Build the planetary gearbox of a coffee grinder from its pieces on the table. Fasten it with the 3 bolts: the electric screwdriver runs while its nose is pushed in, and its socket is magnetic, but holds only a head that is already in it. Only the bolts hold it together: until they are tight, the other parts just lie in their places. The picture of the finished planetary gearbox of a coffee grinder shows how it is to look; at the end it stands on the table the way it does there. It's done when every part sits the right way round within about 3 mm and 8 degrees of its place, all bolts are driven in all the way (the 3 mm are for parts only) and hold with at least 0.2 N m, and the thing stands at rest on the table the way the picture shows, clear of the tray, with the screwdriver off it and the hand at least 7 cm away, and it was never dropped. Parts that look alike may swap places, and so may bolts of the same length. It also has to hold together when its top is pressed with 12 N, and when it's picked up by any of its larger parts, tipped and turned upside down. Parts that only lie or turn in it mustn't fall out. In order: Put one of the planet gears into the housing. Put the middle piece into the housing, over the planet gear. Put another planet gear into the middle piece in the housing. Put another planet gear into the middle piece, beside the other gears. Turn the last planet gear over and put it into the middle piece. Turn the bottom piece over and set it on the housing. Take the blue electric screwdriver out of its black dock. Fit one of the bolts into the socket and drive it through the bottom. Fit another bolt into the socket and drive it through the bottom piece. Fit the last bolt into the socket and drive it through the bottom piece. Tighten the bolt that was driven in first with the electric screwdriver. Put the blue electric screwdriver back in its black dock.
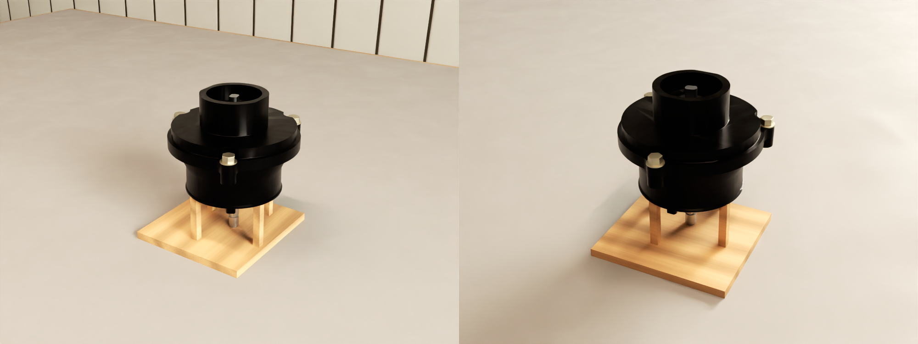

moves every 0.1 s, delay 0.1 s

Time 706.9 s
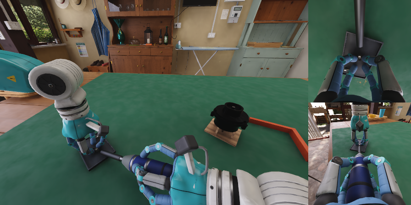C531 R495559284416533544553567552027t500480622i521500622m500520623r479500622e598547216 L454571306500600500530500405020t500517623i517500623m500483623r483500623e389495282 E500532

R497499502t501527483i458505463m503456460r539506469
Rt501527483i458505463m503456460r539506469
Rt501527483i458505463m503456460r539506469
R500497499t501527483i458505463m503456460r539506469
Rt501527483i458505463m503456460r539506469
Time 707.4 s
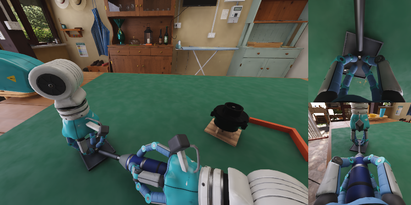C531 R494560285416533544553567552027t500480622i521500622m500520623r479500622e595548216 L454571306500600500530500405020t500517623i517500623m500483623r483500623e389495282 E500532

Rt501527483i458505463m503456460r539506469 Lt500495500i496500500m500504500r504500500
Rt501527483i458505463m503456460r539506469
Rt501527483i458505463m503456460r539506470 Li496500500m500505500r505500500
Rt501527483i458505463m503456460r539506470 Lt500495500i495500500m500505500r505500500
Rt501527483i458505463m503456460r539506470 Lm500505500r505500500
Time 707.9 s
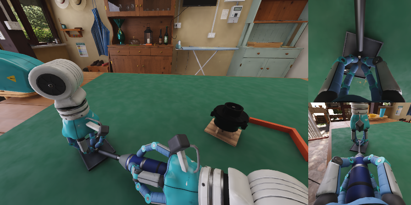C531 R494560285416533544553567552027t500480622i521500622m500520623r479500622e595548216 L454571306500600500530500405012t500512623i513500623m500487623r487500623e389495282 E500532

Ri458505463m503456461r539506470 Lt500495500i495500500m500505500r505500500
Ri458505463m503456461r539506470 Li497500500m500505500r505500500
Rt501527483i458505462m503456460r539506469 Lt500501500i501500500m500505500r505500500
Rt501527484i458505463m503456460r539506470 Li501500500m500506500r506500500
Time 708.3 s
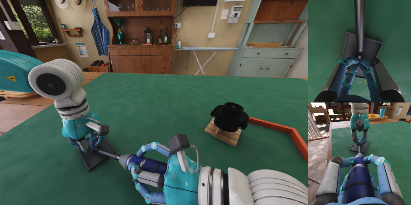C531 R494560285416533544553567552027t500480622i521500622m500520623r479500622e595548216 L454571306500600500530500405003t500508624i510500624m500491623r491500623e389495282 E500532

Rt501527483i458505463m503456460r539506469 Lt500496498i494500497m500504497r505500497
Rt501527483i458506463m503456460r539506469 L500500499t500491496i489500495m500509494r509500494
Rt501527483i458505463m503456460r539506469 Lt500491496i488500494m500510493r511500493
Rt501527483i458505463m503456460r539506469 Lr510500494
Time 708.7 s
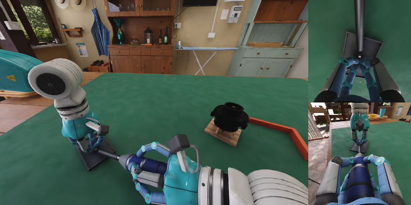C531 R494560285416533544553567552027t500480622i521500622m500520623r479500622e595548216 L454571306500600500530500405001t500508623i508500623m500493623r493500624e389495282 E500532

Rt501527483i458505463m503456460r539506469
Rt501527483i458505463m503456460r539506469
Rt501527483i458506463m503456460r539506469
Rt501527483i458506463m503456460r539506469
Rt501527483i458506463m503456460r539506469
Rt501527483i458506463m503456460r539506469
Rt501527483i458506463m503456460r539506469
Ri458506463m503456460r539506469
Ri458506463m503456460r539506469
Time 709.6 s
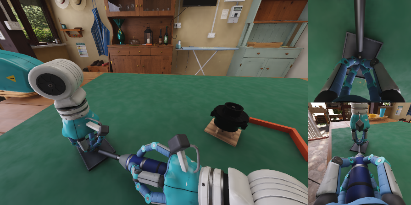C531 R494560285416533544553567552027t500480622i521500622m500520623r479500622e595548216 L454571306500600500530500405000t500507623i508500622m500494623r493500623e389495282 E500532

Ri458506463m503456460r539506469
Ri458506463m503456460r539506469
Ri458506463m503456460r539506469
Ri458506463m503456460r539506469
Ri458506463m503456460r539506469
Ri458506463m503456460r539506469
Ri458506463m503456460r539506469
Ri458506463m503456460r539506469
Ri458506463m503456460r539506469
Ri458506463m503456460r539506469
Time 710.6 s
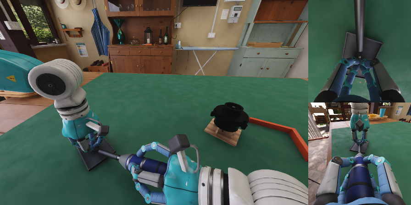C531 R494560285416533544553567552027t500480622i521500622m500520623r479500622e595548216 L454571306500600500530500405000t500507623i508500622m500494623r493500623e389495282 E500532

Ri458506463m503456460r539506469
Ri458506463m503456460r539506469
Ri458506463m503456460r539506469
Ri458506463m503456460r539506469
Ri458506463m503456460r539506469
Rt501526484i458506463m503456461r539506470
Rt501526484i458506463m503456461r539506470
Rt501526484i458506463m503456460r539506469
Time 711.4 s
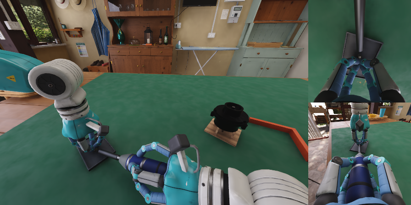C531 R494560285416533544553567552027t500480622i521500622m500520623r479500622e595548216 L454571306500600500530500405000t500507623i508500622m500494623r493500623e389495282 E500532

Rt501526484i458506463m503456460r539506469
Rt501526484i458506463m503456461r539506470
Ri458506463m503456461r539506470
Rt501526484i458506463m503456460r539506469
Rt501526484i458506463m503456460r539506469
Rt501526484i458506463m503456461r539506470
Ri458506463m503456461r539506470
Rt501526484i458506463m503456461r539506470
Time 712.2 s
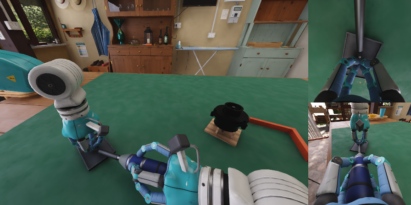C531 R494560285416533544553567552027t500480622i521500622m500520623r479500622e595548216 L454571306500600500530500405000t500507623i508500622m500494623r493500623e389495282 E500532

Rt501526484i458506463m503456460r539506469
Rt501526484i458506463m503456460r539506469
Rt501526484i458506463m503456461r539506470
Rt501526484i458506463m503456461r539506470
Ri458506462m502456460r539506469
Rt501526484i458506463m502456460r539506469
Rt501526484i458506463m502456460r539506469
Rt501526484i458506463m502456461r539506469
Rt501526484i458506463m502456461r539506469
Rt501526484i458506463m502456460r539506469
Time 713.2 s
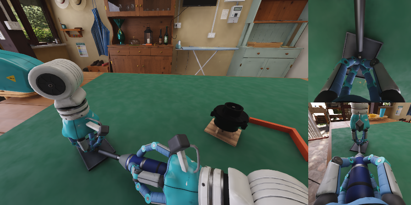C531 R494560285416533544553567552027t500480622i521500622m500520623r479500622e595548216 L454571306500600500530500405000t500507623i508500622m500494623r493500623e389495282 E500532

Rt501526484i458506463m502456460r539506469
R498498500t501526484i458506463m502456460r539506469
R495498501t501526484i458506463m502456461r539506469
R493498502500501500500t501526484i458506463m502456461r539506469
R493499502t501526484i458506463m502456460r539506469
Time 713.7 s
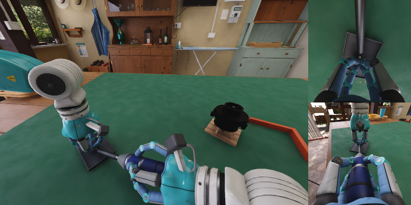C531 R493560285416533544553567552027t500480622i521500622m500520623r479500622e594549216 L454571306500600500530500405000t500507623i508500622m500494623r493500623e389495282 E500532

R495499501500501500500t501526484i458506463m502456460r539506469
R496499501t501526484i458506463m502456461r539506470
R497499501t501526484i458506463m502456461r539506469
R497499501t501526484i458506463m502456461r539506469
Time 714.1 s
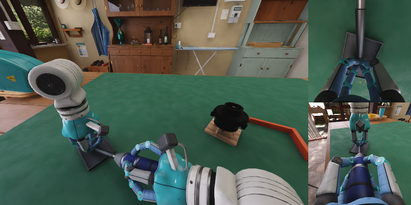C531 R490561286417533545554567551027t500480622i521500622m500520623r479500622e590550216 L454571306500600500530500405000t500507623i508500622m500494623r493500623e389495282 E500532

R497500502t501526484i458506463m502456460r539506469
R496500502t501526484i458506463m502456461r539506469
R495499502t501526484i459506464m502456461r539506469
R495499502t501526484i459506464m502456461r539506469
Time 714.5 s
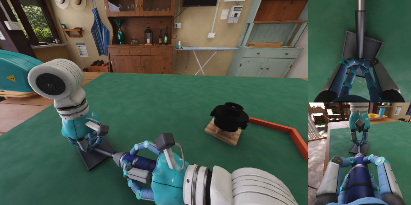C531 R489561287417533545554567551027t500480622i520500622m500520623r479500622e589550217 L454571306500600500531500405000t500506622i507500622m500494623r493500623e389495282 E500532

R495499502t501526484i459506464m502456461r539506469
R495499502t501526484i459506465m502456461r539506469
Rt501526484i459506465m502457461r539506469
Rt501526484i459506464m502457461r539506469
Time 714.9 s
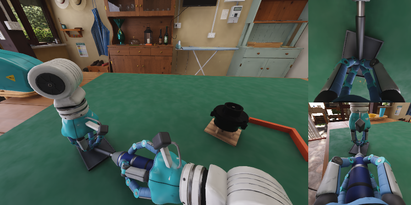C531 R488561288417533545554567551027t500480622i520500622m500520623r479500622e588550217 L454571306500600500531500405000t500506622i507500622m500494623r493500623e389495282 E500532

Rt501526484i459506464m502457461r539506469
Rt501526484i459506464m502456461r539506469
Rt501526484i459506465m502457461r539506469
Rt501526484i459506465m502457461r539506469
Rt501526484i459506464m502457461r539506469
Rt501526484i459506464m502457461r539506469
Rt501526484i459506465m502457461r539506469
R497498500t501526484i459506465m502457461r539506469
R496499501i459506464m502457461r539506469
Ri459506464m502457462r539506469
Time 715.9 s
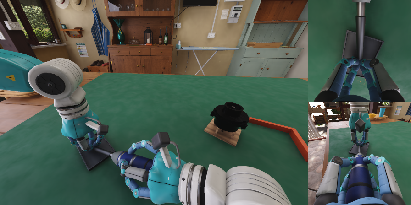C531 R488561288417533545554567551027t500480622i520500622m500520623r479500622e588550217 L454571306500600500531500405000t500506622i507500622m500494623r493500623e389495282 E500532

Ri459506465m502457462r539506469
Ri459506465m502457462r539506469
R497498501i459506465m502457462r539506469
Ri459506465m502457462r539506469
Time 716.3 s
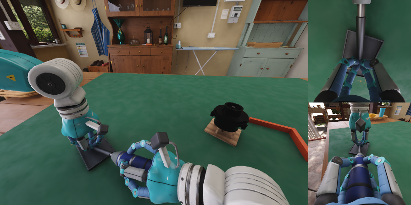C531 R488561288417533545554567551027t500480622i520500622m500520623r479500622e587550218 L454571306500600500531500405000t500505622i507500622m500494623r493500623e389495282 E500532

Ri459506465m502457462r539506469
Ri459506465m502457462r539506469
Ri459506465m502457462r539506469 Lt500497498i493500496m500508495r509500495
Ri459506465m502457462r539506469
